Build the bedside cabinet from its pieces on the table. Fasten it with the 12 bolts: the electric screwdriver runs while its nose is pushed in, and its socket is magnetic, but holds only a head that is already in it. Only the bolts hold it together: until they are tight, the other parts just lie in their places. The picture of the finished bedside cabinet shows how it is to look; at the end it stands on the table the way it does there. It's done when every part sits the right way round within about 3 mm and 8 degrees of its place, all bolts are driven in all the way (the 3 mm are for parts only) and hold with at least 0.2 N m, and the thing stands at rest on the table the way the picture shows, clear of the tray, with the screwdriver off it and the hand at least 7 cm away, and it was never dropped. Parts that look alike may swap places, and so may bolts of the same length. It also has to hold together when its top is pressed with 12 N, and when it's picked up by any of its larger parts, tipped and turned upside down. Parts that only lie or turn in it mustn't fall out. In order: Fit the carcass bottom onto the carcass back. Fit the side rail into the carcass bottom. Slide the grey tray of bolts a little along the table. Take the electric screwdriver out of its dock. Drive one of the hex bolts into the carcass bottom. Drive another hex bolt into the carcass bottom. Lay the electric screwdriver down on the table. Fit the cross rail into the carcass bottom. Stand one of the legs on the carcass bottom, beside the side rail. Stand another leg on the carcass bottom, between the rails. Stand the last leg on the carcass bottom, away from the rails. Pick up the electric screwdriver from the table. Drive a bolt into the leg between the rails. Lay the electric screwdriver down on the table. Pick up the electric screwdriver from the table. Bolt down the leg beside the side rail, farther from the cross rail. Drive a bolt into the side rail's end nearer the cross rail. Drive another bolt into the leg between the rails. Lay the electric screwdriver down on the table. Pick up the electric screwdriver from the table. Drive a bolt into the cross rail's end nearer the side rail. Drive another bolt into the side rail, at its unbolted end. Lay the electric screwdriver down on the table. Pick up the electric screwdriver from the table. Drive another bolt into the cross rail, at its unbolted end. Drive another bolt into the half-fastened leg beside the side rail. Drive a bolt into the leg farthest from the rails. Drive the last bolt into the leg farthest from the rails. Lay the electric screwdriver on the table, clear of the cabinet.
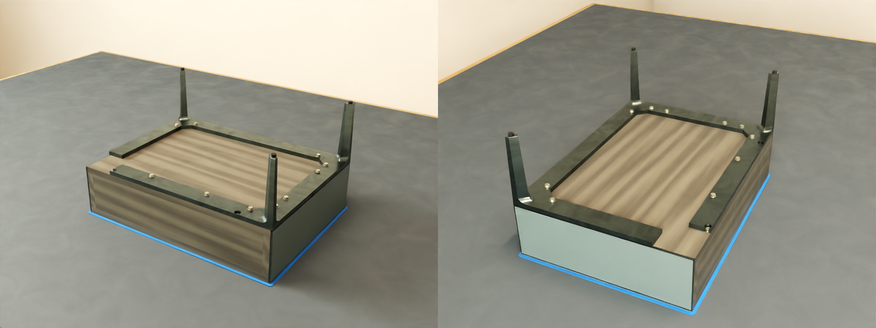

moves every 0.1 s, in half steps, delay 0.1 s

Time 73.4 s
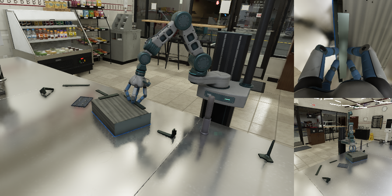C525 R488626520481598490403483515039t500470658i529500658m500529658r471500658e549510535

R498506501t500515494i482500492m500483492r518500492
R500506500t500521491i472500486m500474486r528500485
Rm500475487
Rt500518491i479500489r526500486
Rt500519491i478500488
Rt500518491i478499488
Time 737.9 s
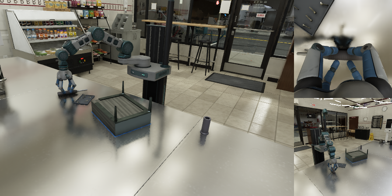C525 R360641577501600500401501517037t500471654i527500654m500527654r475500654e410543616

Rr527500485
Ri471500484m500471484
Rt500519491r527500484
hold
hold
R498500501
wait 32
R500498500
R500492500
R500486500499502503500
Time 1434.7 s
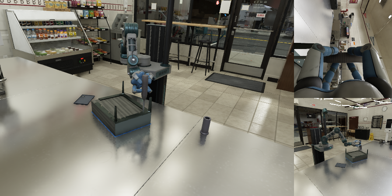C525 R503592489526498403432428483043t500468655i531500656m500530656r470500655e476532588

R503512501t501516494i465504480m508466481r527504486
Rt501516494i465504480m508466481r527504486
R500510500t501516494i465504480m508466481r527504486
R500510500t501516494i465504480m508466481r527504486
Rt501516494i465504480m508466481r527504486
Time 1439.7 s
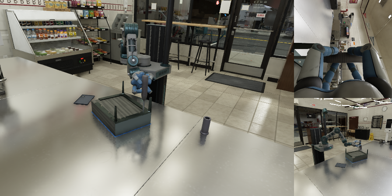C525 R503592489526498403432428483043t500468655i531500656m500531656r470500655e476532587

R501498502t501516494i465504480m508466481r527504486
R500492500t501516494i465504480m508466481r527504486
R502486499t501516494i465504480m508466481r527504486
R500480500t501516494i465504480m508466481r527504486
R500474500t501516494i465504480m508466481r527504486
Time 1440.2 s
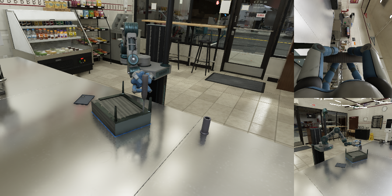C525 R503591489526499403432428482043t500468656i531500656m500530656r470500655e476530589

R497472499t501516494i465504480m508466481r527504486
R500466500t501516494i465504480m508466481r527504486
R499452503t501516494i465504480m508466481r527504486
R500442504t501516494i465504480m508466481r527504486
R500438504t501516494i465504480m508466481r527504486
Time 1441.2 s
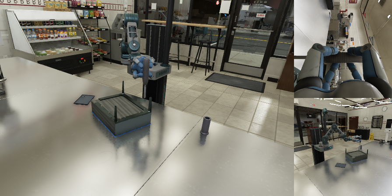C525 R504569489526499403432429482043t500468656i531500656m500530656r470500655e475517600

Rt501516494i465504480m508466481r527504486
Rt501516494i465504480m508466481r527504486
Rt501516494i465504480m508466481r527504486
Rt501516494i465504480m508466481r527504486
Rt501516494i465504480m508466481r527504486
Rt501516494i465504480m508466481r527504486
Rt501516494i465504480m508466481r527504486
Rt501516494i465504480m508466481r527504486
Rt501516494i465504480m508466481r527504486
Rt501516494i465504480m508466481r527504486
Rt501516494i465504480m508466481r527504486
Rt501516494i465504480m508466481r527504486
Rt501516494i465504480m508466481r527504486
Rt501516494i465504480m508466481r527504486
Rt501516494i465504480m508466481r527504486
Rt501516494i465504480m508466481r527504486
Rt501516494i465504480m508466481r527504486
Rt501516494i465504480m508466481r527504486
Rt501516494i465504480m508466481r527504486
Rt501516494i465504480m508466481r527504486
Rt501516494i465504480m508466481r527504486
Rt501516494i465504480m508466481r527504486
Rt501516494i465504480m508466481r527504486
Rt501516494i465504480m508466481r527504486
Rt501516494i465504480m508466481r527504486
Rt501516494i465504480m508466481r527504486
Rt501516494i465504480m508466481r527504486
Rt501516494i465504480m508466481r527504486
Rt501516494i465504480m508466481r527504486
R497500504501500502500t501516494i465504480m508466481r527504486
R493502508504498503500t501516494i465504480m508466481r527504486
R481506516508496507500t501516494i465504480m508466481r527504486
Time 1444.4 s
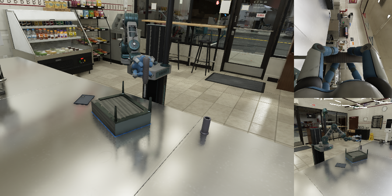C525 R503569489526500403433428482043t500468656i531500656m500530656r470500655e474517600

R470510526512496512500t501516494i465504480m508466481r527504486
R459518538517492516500t501516494i465504480m508466481r527504486
R449526550521490519500t501516494i465504480m508466481r527504486
R435532554524488522500t501516494i465504480m508466481r527504486
R432538556527486522500t501516494i465504480m508466481r527504486
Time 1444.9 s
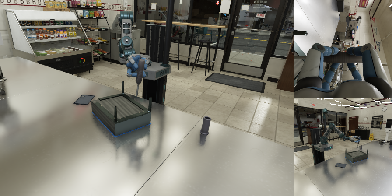C525 R495574497530515406442424470043t500468656i531500656m500530656r470500655e465514609

R431542554528484524500t501516494i465504480m508466481r527504486
R433544553528484524500t501516494i465504480m508466481r527504486
R433546553529484522500t501516494i465504480m508466481r527504486
R430546553529482522500t501516494i465504480m508466481r527504486
R428546553527482522500t501516494i465504480m508466481r527504486
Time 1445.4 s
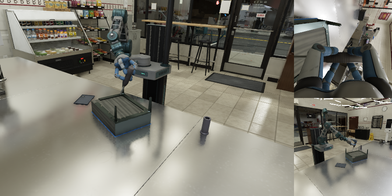C525 R477586512535545418464425444043t500468656i531500656m500530656r470500655e453511619

R429546555526482521500t501516493i465504480m508466481r527504486
R434546555525482519500t501516493i465504480m508466481r527504486
R438546551525480519500t501516494i465504480m508466481r527504486
R439548548527480518500t501516494i465504480m508466481r527504486
R437550545526482516500t501516494i465504480m508466481r527504486
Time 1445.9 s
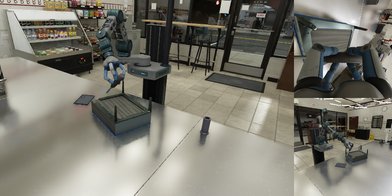C525 R458601529538571440491438422043t500468656i531500656m500530656r470500655e443513623

R435554545523482515500t501516493i465504480m508466481r527504486
R436556547523480515500t501516493i465504480m508466481r527504486
R442556549525480514500t501516494i465504480m508466481r527504486
R444556550525480514500t501516494i465504480m508466481r527504486
R447556546522480513500t501516494i465504480m508466481r527504486
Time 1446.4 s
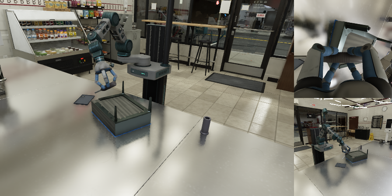C525 R442616542536586464513457410043t500468656i531500656m500530656r470500655e435519619

R449556541521482512500t501516493i465504480m508466481r527504486
R458552532518486509500t501516493i465504480m508466481r527504486
R470544524513490509500t501516493i465504480m508466481r527504486
R481532516510492506500t501516494i465504480m508466481r527504486
R493520508t501516494i465504480m508466481r527504486e494516496
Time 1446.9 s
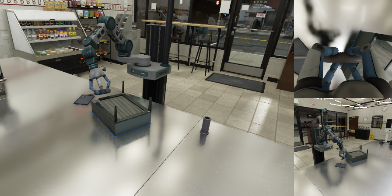C525 R432629552533593482528473408043t500468656i531500656m500530656r470500655e431525614

R497510504t501516494i465504480m508466481r527504486
Rt501516493i465504480m508466481r527504486
Rt501516493i465504480m508466481r527504486
Rt501516494i465504480m508466481r527504486
Rt501516494i465504480m508466481r527504486
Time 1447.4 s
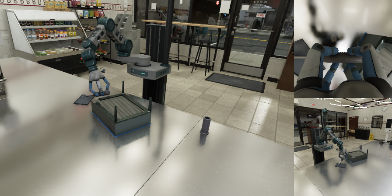C525 R431632553532594485530475408043t500468656i531500656m500530656r470500655e430527614

Rt501516494i465504480m508466481r527504486
Rt501516493i465504480m508466481r527504486
Rt501516493i465504480m508466481r527504486
Rt501516493i465504480m508466481r527504486
Rt501516494i465504480m508466481r527504486
Rt501516494i465504480m508466481r527504486
Rt501516494i465504480m508466481r527504486
Rt501516493i465504480m508466481r527504486
Rt501516493i465504480m508466481r527504486
R485490505498500496500t501516493i465504480m508466481r527504486
R466478512495498489500t501516494i465504480m508466481r527504486
R453470519490500480500t501516494i465504480m508466481r527504486
R457470521488500477500t501516494i465504480m508466481r528504486
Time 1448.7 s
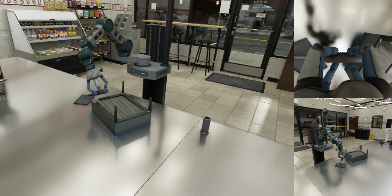C525 R425629555539590482528469409043t500468656i531500656m500530656r470500655e424528617

R471480514491500482500t501516493i465504480m508466481r527504486
R487496506t501516493i465504480m508466481r527504486
R498504501t501516493i465504480m508466481r527504486
R502504499t501516494i465504480m508466481r527504486
R499502494500504500500t501516494i465504480m508466481r528504486
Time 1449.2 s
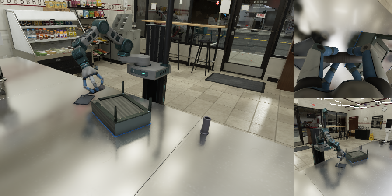C525 R422627557546586478525463410043t500468656i531500656m500530656r470500655e418531619

R499502489500508500500t501516494i465504480m508466481r528504486
R498500483500514500500t501516494i465504480m508466481r527504486
R497498481500516500500t501516493i465504480m508466481r527504486
R496498479500518500500t501516493i465504480m508466481r527504486
R496498478500522500500t501516493i465504480m508466481r527504486
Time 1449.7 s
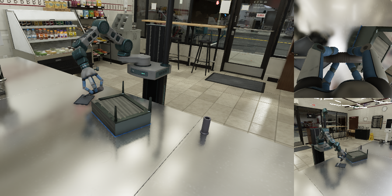C525 R421628552543586473514464408043t500468656i531500656m500530656r470500655e419531618

R493498477500524500500t501516494i465504480m508466481r528504486
R491498478500524500500t501516494i465504480m508466481r528504486
R489500479501524502500t501516494i465504480m508466481r528504486
R491498478501524502500t501516493i465504480m508466481r527504486
R490496476500526500500t501516493i465504480m508466481r527504486
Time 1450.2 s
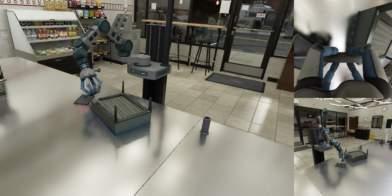C525 R419628546537586465495464407043t500468656i531500656m500530656r470500655e421530617

R488496477498526501500t501516493i465504480m508466481r527504486
R488498486498520501500t501516494i465504480m508466481r528504486
Rt501516494i465504480m508466481r528504486
R498496501t501516494i465504480m508466481r528504486
R498492501t501516493i465504480m508466481r527504486
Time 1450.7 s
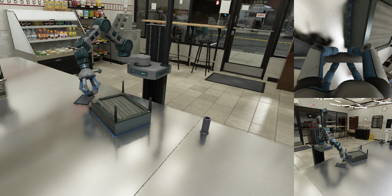C525 R416628542531586459481463409043t500468656i531500656m500530656r470500655e422528617

R500492500504500503500t501516493i465504480m508466481r527504486
R503494496506500504500t501516493i465504480m508466481r527504486
R511502486510500506500t501516494i465504480m508466481r528504486
R516510474512500510500t501516494i465504480m508466481r528504486
R520504472504498504500t501516494i465504480m508466481r528504486
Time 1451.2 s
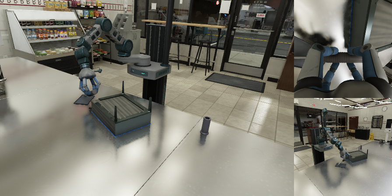C525 R418628539527590464482468407043t500468656i531500656m500530656r470500655e426528613

R515488481490500494500t501516493i465504480m508466481r527504486
R504484494487502491500t501516493i465504480m508466481r527504486
R500490500t501516493i465504480m508466481r528504486
Rt501516494i465504480m508466481r528504486
Rt501516494i465504480m508466481r528504486
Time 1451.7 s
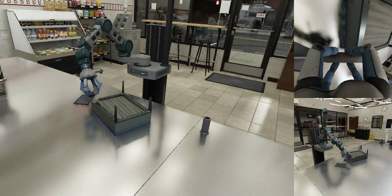C525 R420626536530586459481464409043t500468656i531500656m500530656r470500655e425528613

Rt501516494i465504480m508466481r528504486
Rt501516493i465504480m508466481r528504486
Rt501516493i465504480m508466481r527504486
Rt501516493i465504480m508466481r527504486
Rt501516494i465504480m508466481r528504486
Rt501516494i465504480m508466481r528504486
Rt501516493i465504480m508466481r528504485
Rt501516493i465504480m508466481r528504486
Rt501516493i465504480m508466481r528504486
Rt501516494i465504480m508466481r528504486
Rt501516493i465504480m508466481r528504485
Rt501516493i465504480m508466481r528504485
Rt501516493i465504480m508466481r528504485
Rt501516494i465504480m508466481r528504486
Rt501516494i465504480m508466481r528504486
Rt501516493i465504480m508466481r528504485
Rt501516493i465504480m508466481r528504486
Rt501516493i465504480m508466481r528504486
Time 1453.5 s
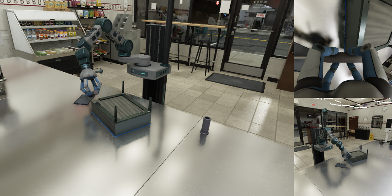C525 R420626537530586459481464409043t500468656i531500656m500530656r470500655e425528613

Rt501516493i465504480m508466481r528504485
Rt501516493i465504480m508466481r528504485
Rt501516494i465504480m508466481r528504486
Rt501516494i465504480m508466481r528504486
Rt501516493i465504480m508466481r528504485
Rt501516493i465504480m508466481r528504485
Rt501516493i465504480m508466481r528504485
Rt501516493i465504480m508466481r528504485
Rt501516494i465504480m508466481r528504486
Rt501516494i465504480m508466481r528504486
Rt501516493i465504480m508466481r528504485
Rt501516493i465504480m508466481r528504485
Rt501516493i465504480m508466481r528504485
R502494504501496502500t501516493i465504480m508466481r528504485
R504490509501492502500t501516493i465504480m508466481r528504485
R513486518504484504500t501516494i465504480m508466481r528504486
R521484530506476508500t501516494i465504480m508466481r528504486
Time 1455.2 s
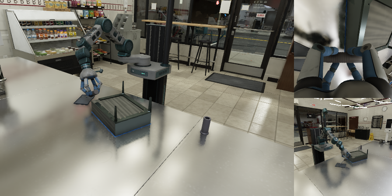C525 R420626537530587460483464408043t500468656i531500656m500530656r470500655e425528614

R532488542507466510500t501516493i465504480m508466481r528504485
R539496552508458512500t501516493i465504480m508466481r528504485
R537510551510456511500t501516493i465504480m508466481r528504485
R533522544509460509500t501516493i465504480m508466481r528504485
R525528532508468507500t501516493i465504480m508466481r528504485
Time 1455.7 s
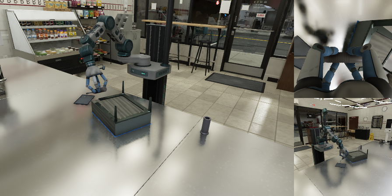C525 R430625550533592478520471406043t500468656i531500656m500530656r470500655e430523615

R519526524506478504500t501516493i465504480m508466481r528504485
R512520514504488503500t501516494i465504480m508466481r528504486
R505514506501494502500t501516494i465504480m508466481r528504486
R502506504t501516493i465504480m508466481r528504485
Rt501516493i465504480m508466481r528504485
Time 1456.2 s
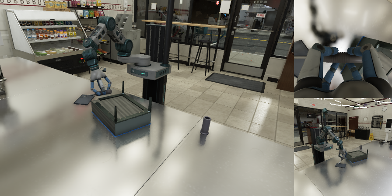C525 R433631555533593486535475410043t500468656i531500656m500530656r470500655e431525614

Rt501516493i465504480m508466481r528504485
Rt501516493i465504480m508466481r528504485
Rt501516493i465504480m508466481r528504485
Rt501516493i465504480m508466481r528504485
Rt501516493i465504480m508466481r528504485
Rt501516493i465504480m508466481r528504485
Rt501516493i465504480m508466481r528504485
Rt501516494i465504480m508466481r528504486
Rt501516494i465504480m508466481r528504486
Rt501516493i465504480m508466481r528504485
Rt501516493i465504480m508466481r528504485
Rt501516493i465504480m508466481r528504485
R494502510500496500500t501516493i465504480m508466481r528504485
R489506519500490500500t501516493i465504480m508466481r528504485
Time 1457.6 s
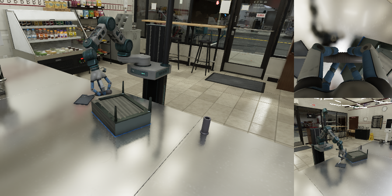C525 R433632555533593486535475410043t500468656i531500656m500530656r470500655e431525614

R489508519t501516493i465504480m508466481r528504485
R494510510501496502500t501516493i465504480m508466481r528504485
Rt501516493i465504480m508466481r528504485
R500502500t501516493i465504480m508466481r528504485
Rt501516494i465504480m508466481r528504486
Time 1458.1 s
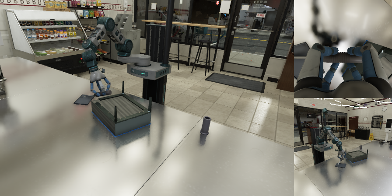C525 R431634558533594488539475412043t500468655i531500656m500530656r470500655e430526614

R500498500t501516494i465504480m508466481r528504486
Rt501516494i465504480m508466481r528504486
Rt501516493i465504480m508466481r528504485
Rt501516493i465504480m508466481r528504485
Rt501516493i465504480m508466481r528504485
Rt501516493i465504480m508466481r528504485
Rt501516494i465504480m508466481r528504486
Rt501516494i465504480m508466481r528504486
Rt501516493i465504480m508466481r528504485
Rt501516493i465504480m508466481r528504485
Rt501516493i465504480m508466481r528504485
Rt501516494i465504480m508466481r528504486
R499500503t501516494i465504480m508466481r528504486
R495502503t501516493i465504480m508466481r528504485
R489502505t501516493i465504480m508466481r528504485
R486500507t501516494i465504480m508466481r528504486
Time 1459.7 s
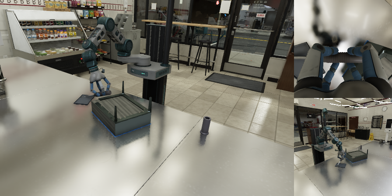C525 R431635558533594488540475412043t500468655i531500656m500530656r470500655e430526614

R487498506500500500500t501516494i465504480m508466481r527504486
R489498505t501516494i465504480m508466481r527504486
R488500504t501516494i465504480m508466481r527504486
R487500500500504500500t501516494i465504480m508466481r527504486
R485500492500508500500t501516494i465504480m508466481r527504486
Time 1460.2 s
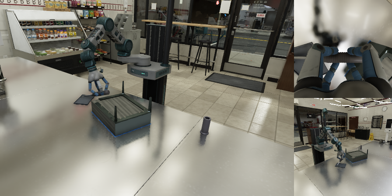C525 R428635560532594489539476411043t500468656i531500656m500530656r470500655e428526615

R489500492499508498500t501516494i465504480m508466481r527504486
Rt501516493i465504480m508466481r527504486
Rt501516494i465504480m508466481r527504486
R500498500500500500500t501516494i465504480m508466481r527504486
Rt501516494i465504480m508466481r527504486
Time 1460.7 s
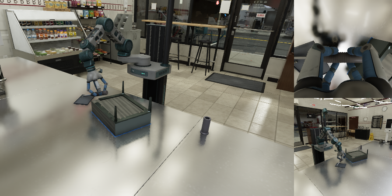C525 R426635559532594487536476410043t500468656i531500656m500530656r470500655e427527615

Rt501516494i465504480m508466481r527504486
Rt501516493i465504480m508466481r527504486
Rt501516493i465504480m508466481r527504486
Rt501516494i465504480m508466481r527504486
Rt501516494i465504480m508466481r527504486
Rt501516494i465504480m508466481r527504486
Rt501516494i465504480m508466481r527504486
Rt501516494i465504480m508466481r527504486
R499498498499502498500t501516494i465504480m508466481r527504486
R495498494499506498500t501516493i465504480m508466481r527504486
R489498487500514500500t501516493i465504480m508466481r527504486
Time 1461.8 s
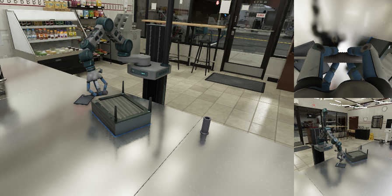C525 R425635558532594487534475409043t500468656i531500656m500530656r470500655e427527615

R486498480500520500500t501516494i465504480m508466481r527504486
R481500476500524500500t501516494i465504480m508466481r527504486
R481500476500524500500t501516494i465504480m508466481r527504486
R488498481499518498500t501516494i465504480m508466481r527504486
R497498490t501516494i465504480m508466481r527504486
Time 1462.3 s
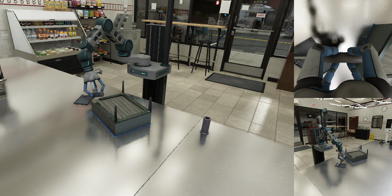C525 R421635553529594482517476404043t500468656i531500656m500530656r470500655e427528613

Rt501516494i465504480m508466481r527504486
Rt501516494i465504480m508466481r527504486
Rt501516494i465504480m508466481r527504486
Rt501516494i465504480m508466481r527504486
Rt501516493i465504480m508466481r527504486
Rt501516494i465504480m508466481r527504486
Rt501516494i465504480m508466481r527504486
Rt501516494i465504480m508466481r527504486
Rt501516494i465504480m508466481r527504486
Rt501516494i465504480m508466481r527504486
Rt501516494i465504480m508466481r527504486
Rt501516494i465504480m508466481r527504486
Rt501516494i465504480m508466481r527504486
R491500496500510500500t501516494i465504480m508466481r527504486e496506506
R477500485500526500500t501516494i465504480m508466481r527504486
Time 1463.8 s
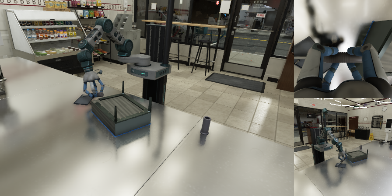C525 R421635552528594481514476404043t500468656i531500656m500530656r470500655e426528613

R467500478499536498500t501516493i465504480m508466481r527504486
R465500475497538499500t501516493i465504480m508466481r527504486
R467500474498538501500t501516494i465504480m508466481r527504486
R465498475500538500500t501516494i465504480m508466481r527504486
R465500475499538498500t501516494i465504480m508466481r527504486
